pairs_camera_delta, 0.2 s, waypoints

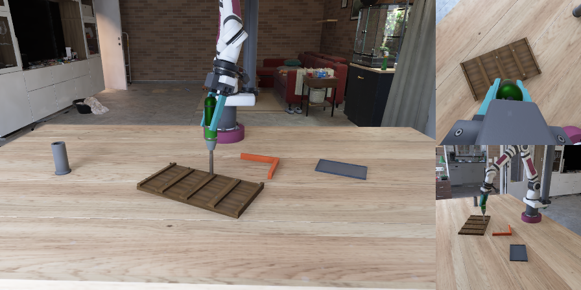R -25 -57 856, -28 95 14, -56 -28 78, 35. Camera 410, 0 -94 -34

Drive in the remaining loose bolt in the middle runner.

position x=-8 y=+3 z=-5 rotation rx=+1.9 ry=+1.0 rz=-2.9 grip=-9
